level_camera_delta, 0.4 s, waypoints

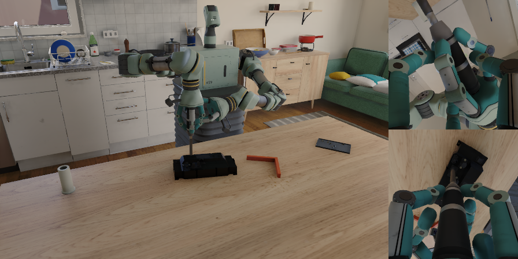R -14 411 933, 0 100 0, -9 0 100, 24, tips 0 -21 145, 18 9 145, -16 8 144. L -11 376 944, -87 14 -48, 49 1 -87, 54, tips 0 35 147, 30 -17 147, -30 -18 147. Base. Camera 625, 0 41 91, 100 1 0

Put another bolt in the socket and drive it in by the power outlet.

R500499500500500500485t502522488i474479480m518488488 L498500499500500500487t500491498i489506497m510506497 B500500500
